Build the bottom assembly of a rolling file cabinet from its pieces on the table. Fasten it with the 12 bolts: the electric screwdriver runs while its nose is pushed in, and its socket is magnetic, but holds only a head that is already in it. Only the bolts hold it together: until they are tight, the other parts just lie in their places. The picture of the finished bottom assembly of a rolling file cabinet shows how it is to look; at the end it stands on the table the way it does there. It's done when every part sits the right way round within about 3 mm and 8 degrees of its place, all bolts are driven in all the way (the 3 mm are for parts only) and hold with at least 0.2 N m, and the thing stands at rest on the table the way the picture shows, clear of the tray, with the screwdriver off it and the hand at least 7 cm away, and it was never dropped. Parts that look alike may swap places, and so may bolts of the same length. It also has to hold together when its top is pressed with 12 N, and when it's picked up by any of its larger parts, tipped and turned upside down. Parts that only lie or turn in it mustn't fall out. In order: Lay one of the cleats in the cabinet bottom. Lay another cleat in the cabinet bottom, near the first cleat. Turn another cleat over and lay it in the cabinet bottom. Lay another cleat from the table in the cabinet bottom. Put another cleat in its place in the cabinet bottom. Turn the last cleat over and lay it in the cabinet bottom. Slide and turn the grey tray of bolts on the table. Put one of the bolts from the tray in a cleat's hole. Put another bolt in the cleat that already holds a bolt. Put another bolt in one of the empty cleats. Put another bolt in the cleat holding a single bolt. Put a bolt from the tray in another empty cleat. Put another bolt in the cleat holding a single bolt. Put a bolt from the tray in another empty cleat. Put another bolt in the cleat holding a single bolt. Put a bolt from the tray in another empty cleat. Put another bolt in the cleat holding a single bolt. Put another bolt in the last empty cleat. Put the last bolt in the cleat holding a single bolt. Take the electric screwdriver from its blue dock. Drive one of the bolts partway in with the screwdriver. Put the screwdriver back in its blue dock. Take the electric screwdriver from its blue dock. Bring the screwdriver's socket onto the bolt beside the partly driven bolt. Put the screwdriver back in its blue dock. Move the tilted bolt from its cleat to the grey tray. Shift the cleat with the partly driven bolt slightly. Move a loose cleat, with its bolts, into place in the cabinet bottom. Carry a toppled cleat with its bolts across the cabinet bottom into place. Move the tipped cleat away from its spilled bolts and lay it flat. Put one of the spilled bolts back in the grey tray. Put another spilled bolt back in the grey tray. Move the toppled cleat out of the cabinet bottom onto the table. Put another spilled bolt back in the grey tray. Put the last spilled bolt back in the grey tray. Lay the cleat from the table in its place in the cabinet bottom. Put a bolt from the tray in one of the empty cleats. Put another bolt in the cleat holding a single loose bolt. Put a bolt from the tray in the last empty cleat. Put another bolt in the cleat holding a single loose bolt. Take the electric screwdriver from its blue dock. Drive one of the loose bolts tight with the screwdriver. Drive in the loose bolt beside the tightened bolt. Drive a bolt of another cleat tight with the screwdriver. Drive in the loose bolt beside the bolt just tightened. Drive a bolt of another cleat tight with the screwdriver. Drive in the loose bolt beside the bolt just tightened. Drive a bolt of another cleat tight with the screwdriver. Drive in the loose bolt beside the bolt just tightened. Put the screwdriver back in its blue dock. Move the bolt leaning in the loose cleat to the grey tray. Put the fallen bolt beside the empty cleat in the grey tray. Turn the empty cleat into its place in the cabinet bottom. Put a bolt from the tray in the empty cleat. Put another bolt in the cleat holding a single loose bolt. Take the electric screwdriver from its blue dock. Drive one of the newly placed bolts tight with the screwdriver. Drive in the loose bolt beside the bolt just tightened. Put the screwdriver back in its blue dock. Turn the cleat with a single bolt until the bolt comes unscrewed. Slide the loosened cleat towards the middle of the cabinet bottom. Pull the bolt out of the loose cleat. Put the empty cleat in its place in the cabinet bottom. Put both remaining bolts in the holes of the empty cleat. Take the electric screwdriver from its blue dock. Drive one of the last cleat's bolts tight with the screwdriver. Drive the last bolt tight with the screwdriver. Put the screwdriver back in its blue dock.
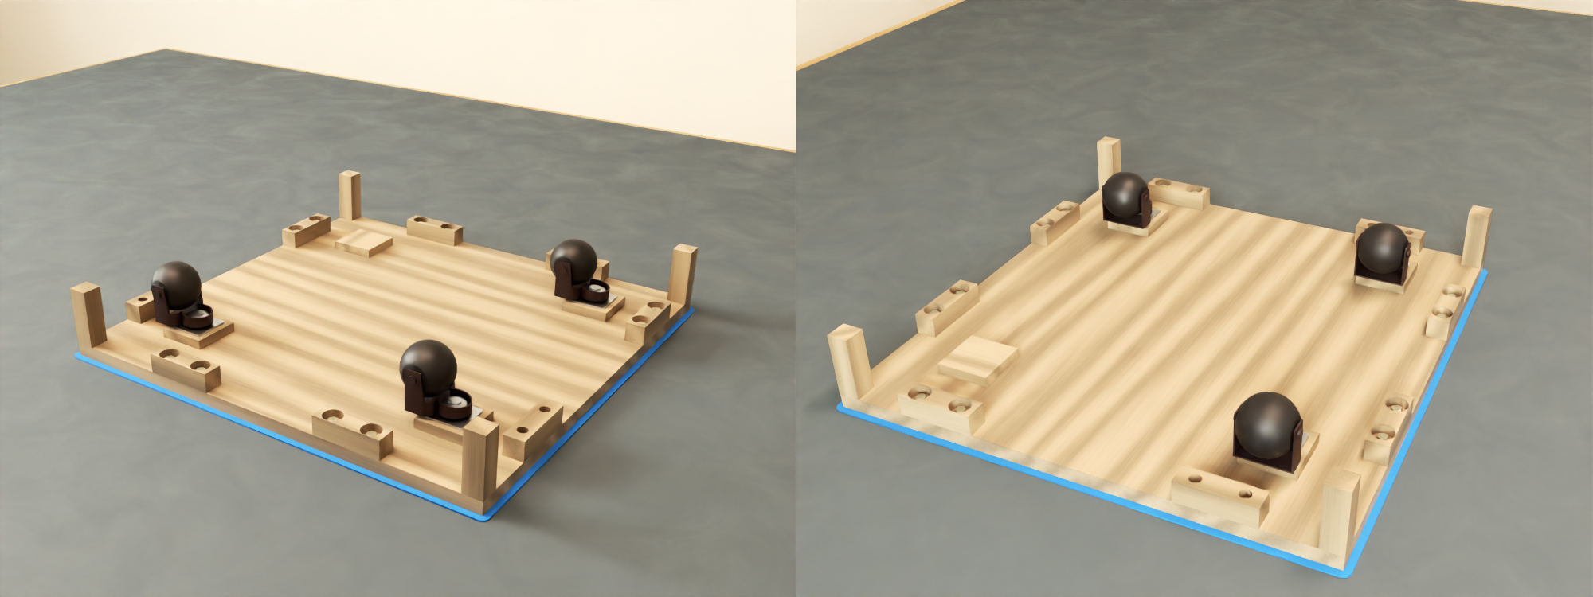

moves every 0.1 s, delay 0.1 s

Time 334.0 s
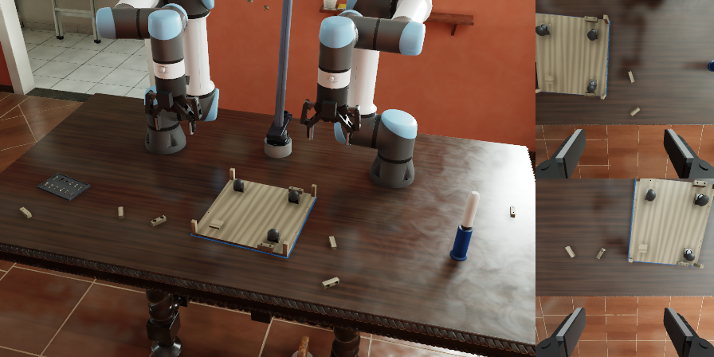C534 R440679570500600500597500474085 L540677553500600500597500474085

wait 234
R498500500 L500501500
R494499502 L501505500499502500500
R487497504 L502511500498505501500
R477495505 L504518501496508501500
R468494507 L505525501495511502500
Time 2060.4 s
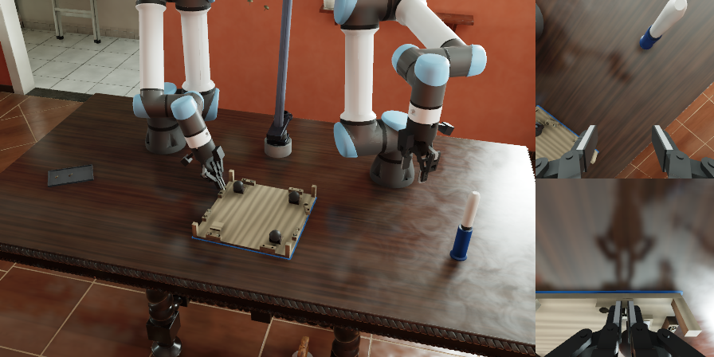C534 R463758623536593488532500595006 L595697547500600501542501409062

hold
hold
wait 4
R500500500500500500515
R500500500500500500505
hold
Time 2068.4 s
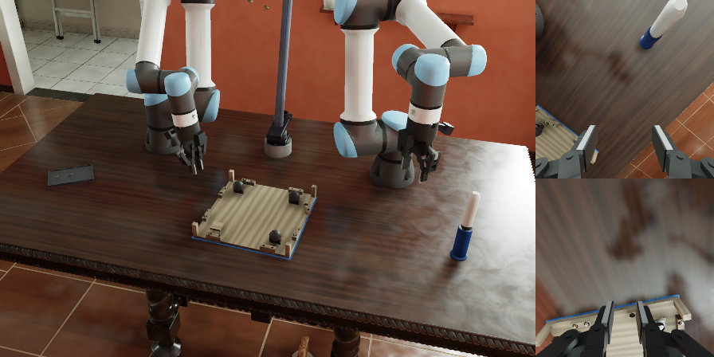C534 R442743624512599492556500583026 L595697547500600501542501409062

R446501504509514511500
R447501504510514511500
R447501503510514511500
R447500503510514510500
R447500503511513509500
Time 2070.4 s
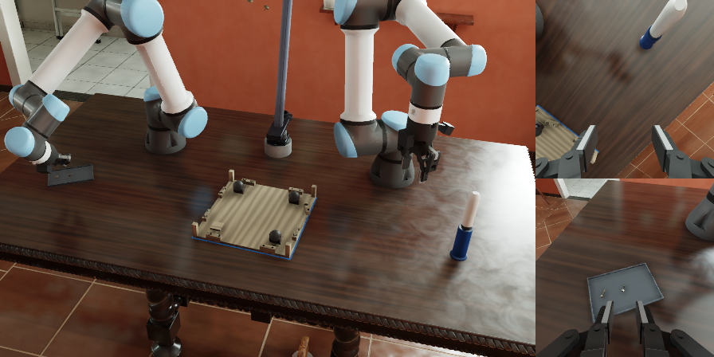C534 R328743631505566575600500493026 L595697547500600501542501409062

R476527503512512499500
R485528502510510499500
R492524501508508499500
R496518500505505498500
R499509500502502499500
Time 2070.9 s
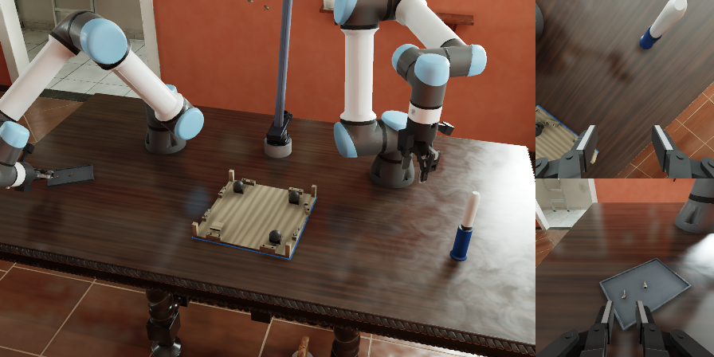C534 R319756633522551583597501474026 L595697547500600501542501409062

R500503500
hold
hold
hold
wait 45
R500500500500500500485
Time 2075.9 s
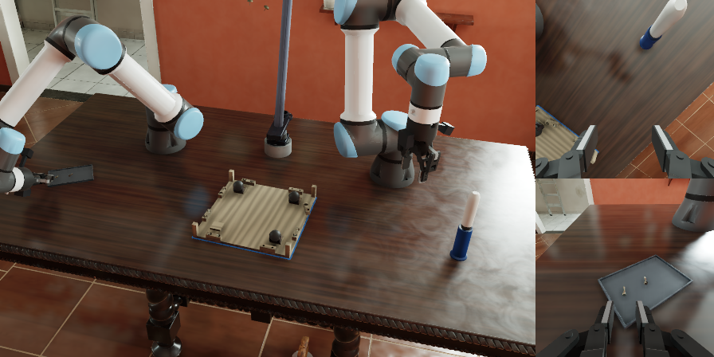C534 R318758632523551583596500473026 L595697547500600501542501409062

R500501502
R501502505
R502503510
R504503516
R505504519
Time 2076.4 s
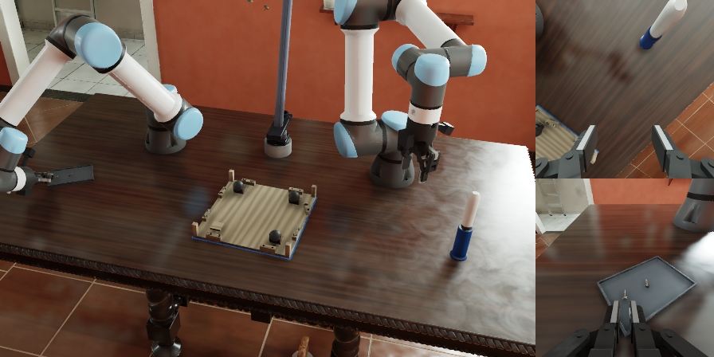C534 R319759637523550583596500473011 L595697547500600501542501409062

R505505518
R504506513
R502506508
R501506504
R500505501
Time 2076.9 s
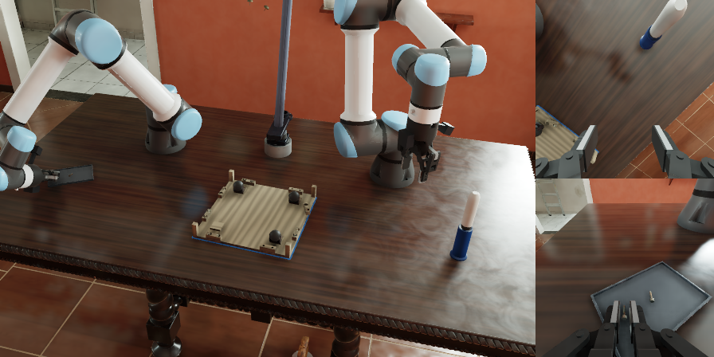C534 R321762643523551583596500473011 L595697547500600501542501409062

hold
hold
hold
R500500500500500500489
hold
hold
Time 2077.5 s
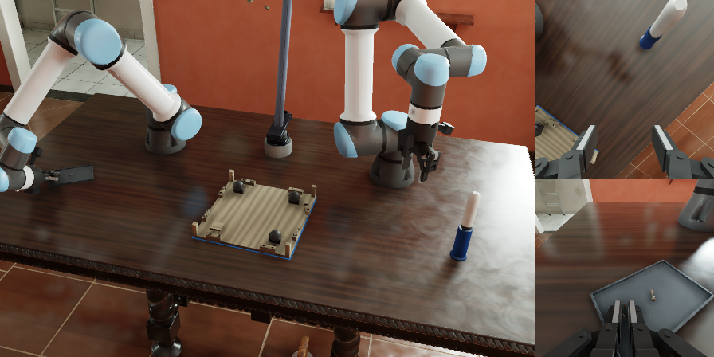C534 R321762643523551583596500473006 L595697547500600501542501409062

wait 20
R500499500
R500497500
R502494499500499500500
R506491498498498500500
R513489497496496501500
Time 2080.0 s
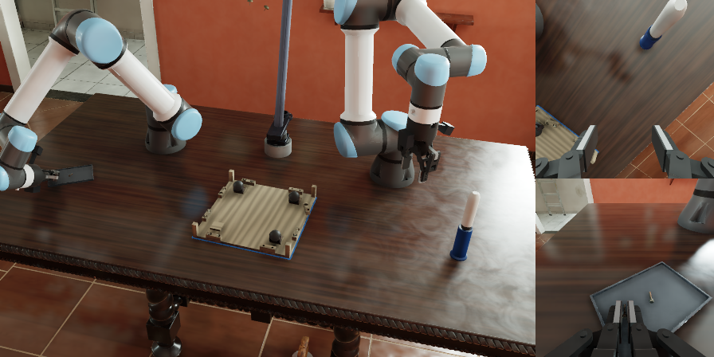C534 R322760643522551583597500475006 L595697547500600501542501409062

R521488496494493502500
R527488494492490502500
R534488493489489502500
R539489492487488501500
R542489491487486501500
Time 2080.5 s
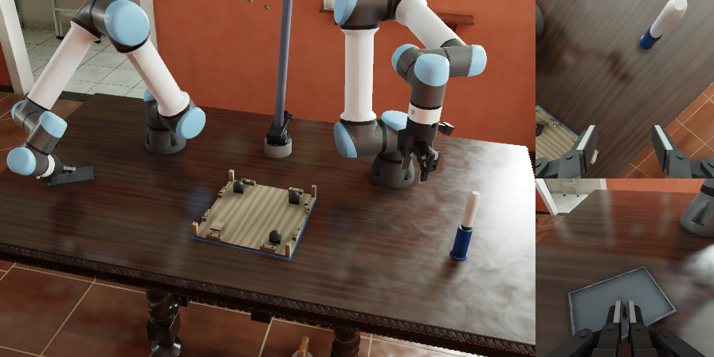C534 R338754639506565576600500492006 L595697547501600501542501409062

R542490491487486500500
R540491492487487499500
R541492492487487498500
R542493493487487498500
R543494493487487497500
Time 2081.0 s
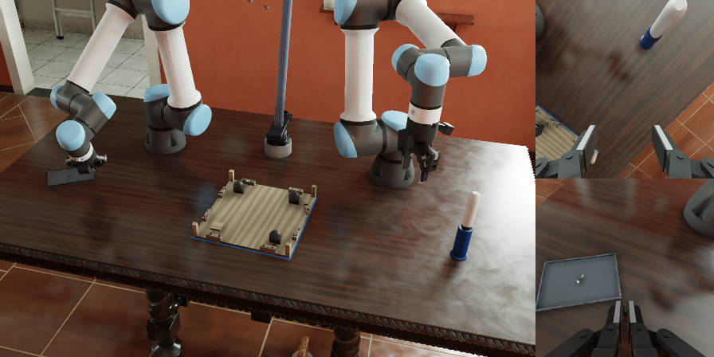C534 R361749635489581558598501518006 L595697547501600501542501409062

R543495493487487496500
R543495493487487495500
R543496493487487495500
R543497491488487494500
R544498490488487493500
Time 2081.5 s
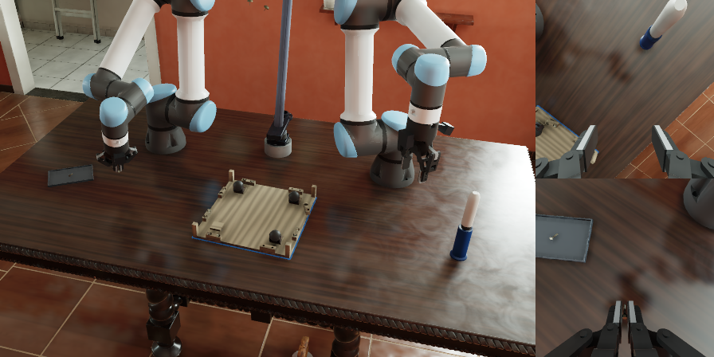C534 R384747630483593533590501543006 L595697547500600501542501409062

R544498490489487493500
R543499491489487493500
R544500492489487492500
R543500492489487491500
R544501492490487490500
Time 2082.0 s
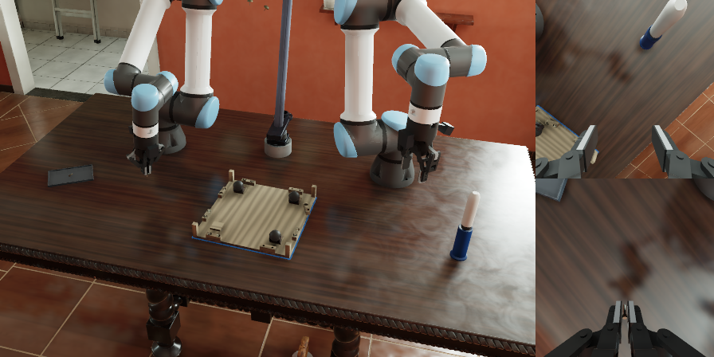C534 R408746625490599510577501564006 L595697547500600501542501409062

R544502492491487489500
R544503492491487489500
R545504492491487489500
R545505493492487489500
R545505492493486488500
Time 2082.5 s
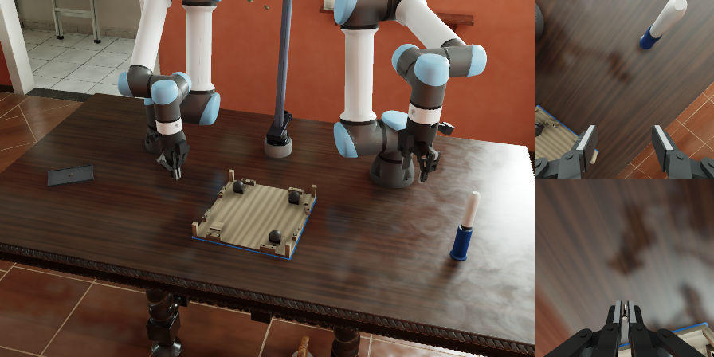C534 R433748621507600494558501581006 L595697547500600501542501409062

R544506492493486488500
R544506493494487488500
R542505493495488488500
R537504493496490489500
R528503494497492491500
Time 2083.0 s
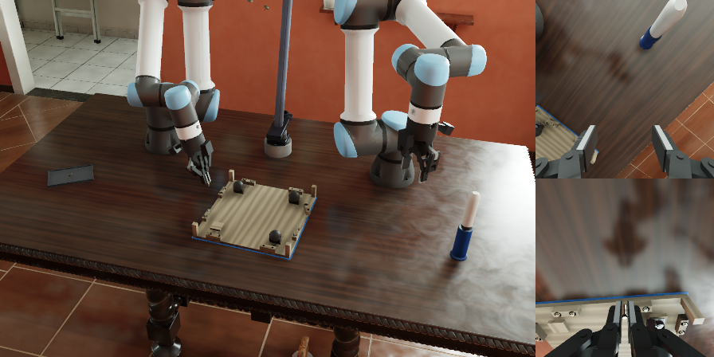C534 R456751618528595488538500593006 L595697547501600501542501409062

R518502496498494493500
R510501498499497495500
R504501498
hold
R500500499500500500500
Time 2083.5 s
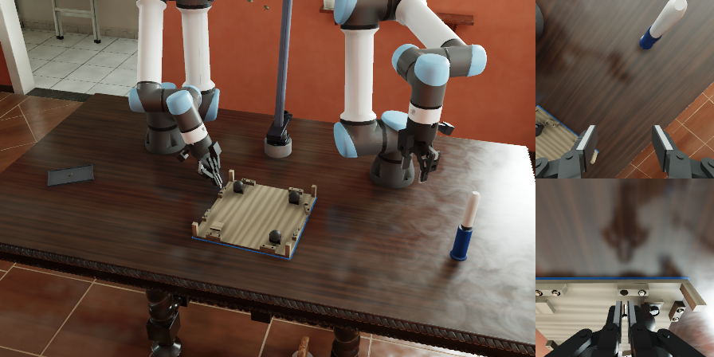C534 R461751617536593488532500595006 L595697547500600501542501409062

R500500500
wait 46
R500501500
R500503500
R499505500
R499505500
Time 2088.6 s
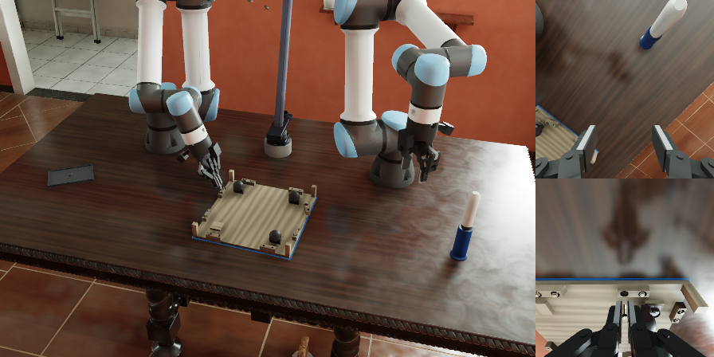C534 R461753617536593488532500595006 L595697547500600501542501409062

R500505500
R500506500
R500506500
R500505500
R500505500
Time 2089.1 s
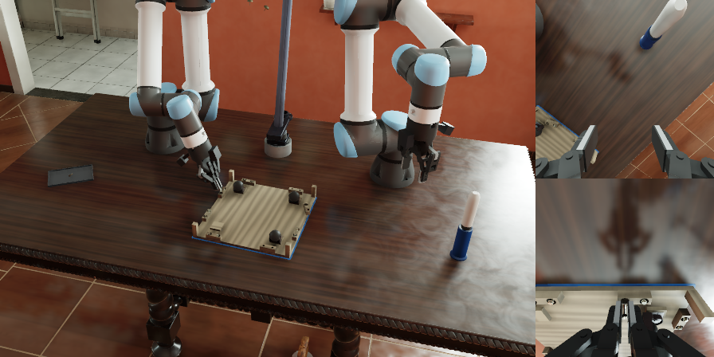C534 R461755617536593488532500595006 L595697547500600501542501409062

R500506500
R500506500
R500506500
R500505500
R500503501
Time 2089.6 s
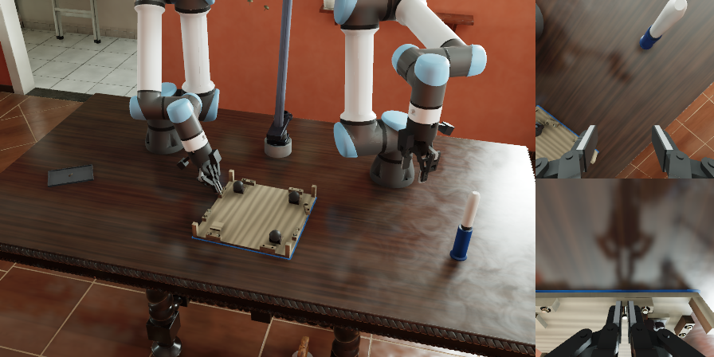C534 R461759617536593488532500595006 L595697547500600501542501409062

hold
R500500501
hold
hold
hold
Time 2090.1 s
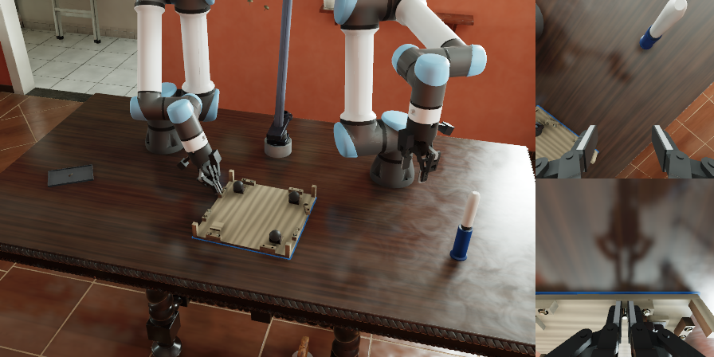C534 R461759617536593488532500595006 L595697547500600501542501409062

hold
hold
R500500500500500500515
R500500500500500500505
hold
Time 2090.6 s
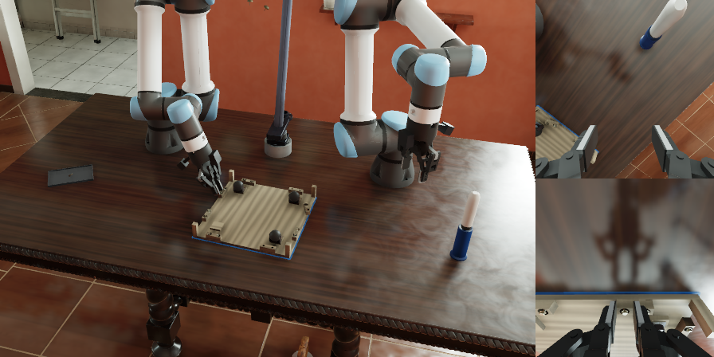C534 R461759617536593488532500595012 L595697547500600501542501409062

hold
hold
hold
hold
hold
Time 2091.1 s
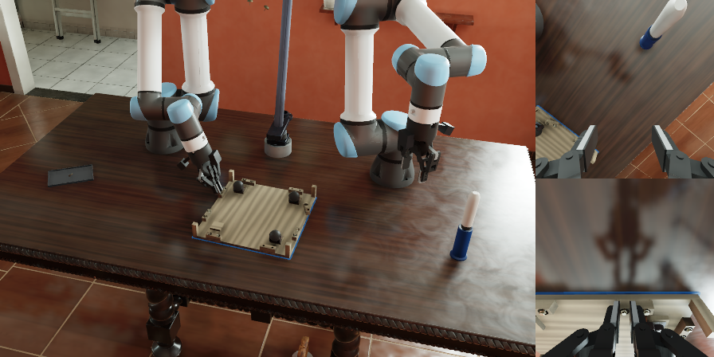C534 R461759617536593488532500595011 L595697547500600501542501409062

hold
hold
hold
hold
hold
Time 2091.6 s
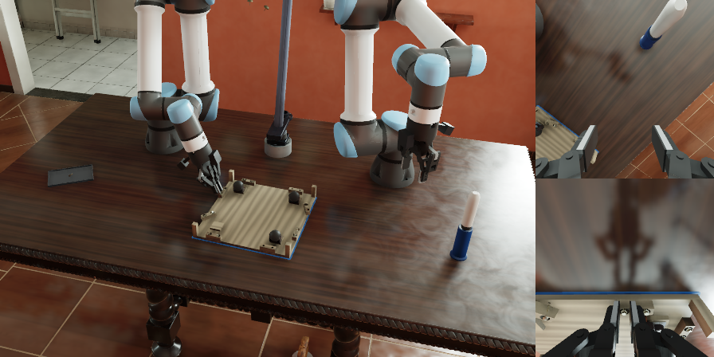C534 R461759617536593488532500595011 L595697547500600501542501409062

hold
hold
hold
hold
hold
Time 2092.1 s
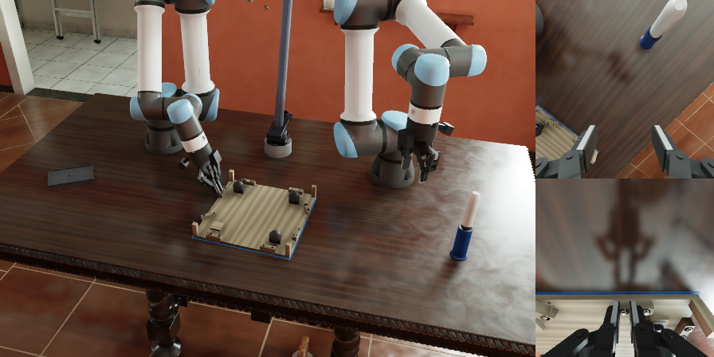C534 R461759617536593488532500595011 L595697547500600501542501409062

hold
hold
hold
hold
hold
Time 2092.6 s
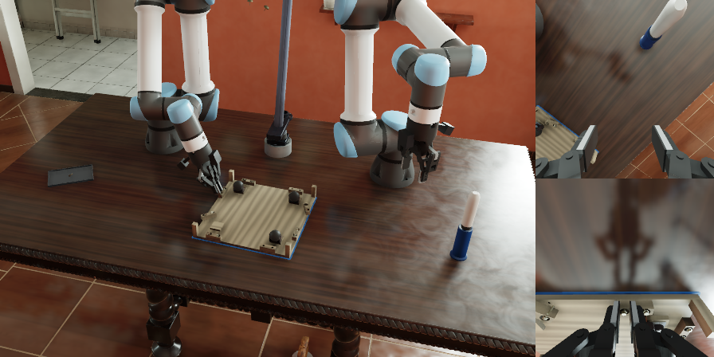C534 R461759617536593488532500595011 L595697547500600501542501409062

hold
hold
hold
hold
hold
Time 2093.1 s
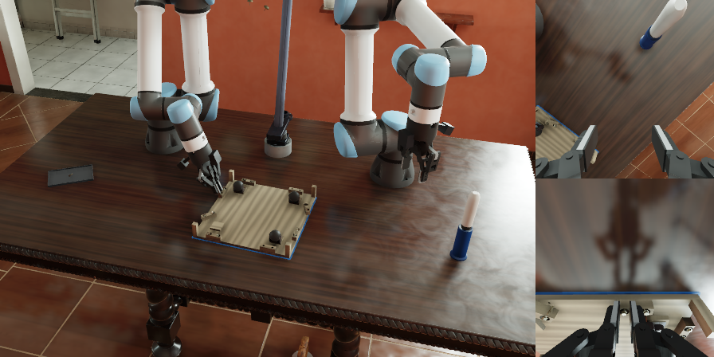C534 R461759617536593488532500595011 L595697547500600501542501409062

hold
hold
hold
hold
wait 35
R500498500 L504500500
